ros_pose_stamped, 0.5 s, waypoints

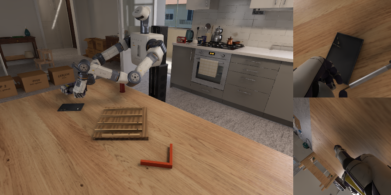R 771 -29 98, 91 12 40, 41 -16 -90, 0, tips 68 93 80, 21 44 85, 5 41 82, -11 40 79, -29 45 76. L 661 156 70, -36 -35 -86, -84 -28 47, 4, tips 17 -33 106, 18 -62 108, 6 -43 74, -10 -40 66, -22 -39 59. Base. Camera 914 1274 564, -52 -74 -43, -82 57 1
right_pose: {position: {x: 0.7712, y: -0.0291, z: 0.0985}, orientation: {x: -0.448, y: 0.317, z: -0.615, w: 0.566}}
right_gripper: {position: 0.0000}
right_thumb: {thumb_x: 0.0682, thumb_y: 0.0934, thumb_z: 0.0796}
right_index: {index_x: 0.0215, index_y: 0.0445, index_z: 0.0847}
right_middle: {middle_x: 0.0048, middle_y: 0.0413, middle_z: 0.0815}
right_ring: {ring_x: -0.0109, ring_y: 0.0396, ring_z: 0.0787}
right_little: {little_x: -0.0287, little_y: 0.0452, little_z: 0.0757}
left_pose: {position: {x: 0.6610, y: 0.1558, z: 0.0701}, orientation: {x: 0.797, y: -0.543, z: -0.053, w: 0.258}}
left_gripper: {position: 0.0043}
left_thumb: {thumb_x: 0.0173, thumb_y: -0.0331, thumb_z: 0.1060}
left_index: {index_x: 0.0181, index_y: -0.0616, index_z: 0.1076}
left_middle: {middle_x: 0.0065, middle_y: -0.0432, middle_z: 0.0741}
left_ring: {ring_x: -0.0097, ring_y: -0.0405, ring_z: 0.0659}
left_little: {little_x: -0.0215, little_y: -0.0392, little_z: 0.0593}
base: {forward: 0.0000, left: 0.0000, turn_left: 0.000}

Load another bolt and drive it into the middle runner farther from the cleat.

right_pose: {position: {x: 0.7623, y: -0.0030, z: 0.1270}, orientation: {x: -0.458, y: 0.213, z: -0.641, w: 0.578}}
right_thumb: {thumb_x: 0.0652, thumb_y: 0.0947, thumb_z: 0.0808}
right_index: {index_x: 0.0215, index_y: 0.0431, index_z: 0.0803}
right_middle: {middle_x: 0.0048, middle_y: 0.0417, middle_z: 0.0764}
right_ring: {ring_x: -0.0110, ring_y: 0.0397, ring_z: 0.0728}
right_little: {little_x: -0.0288, little_y: 0.0452, little_z: 0.0740}
left_pose: {position: {x: 0.6660, y: 0.1696, z: 0.0827}, orientation: {x: 0.792, y: -0.563, z: -0.047, w: 0.232}}
left_gripper: {position: 0.0042}
left_thumb: {thumb_x: 0.0173, thumb_y: -0.0332, thumb_z: 0.1060}
left_index: {index_x: 0.0181, index_y: -0.0615, index_z: 0.1075}
left_middle: {middle_x: 0.0064, middle_y: -0.0431, middle_z: 0.0740}
left_ring: {ring_x: -0.0097, ring_y: -0.0404, ring_z: 0.0655}
left_little: {little_x: -0.0214, little_y: -0.0392, little_z: 0.0593}
base: {forward: -0.0001, left: 0.0004, turn_left: 0.000}
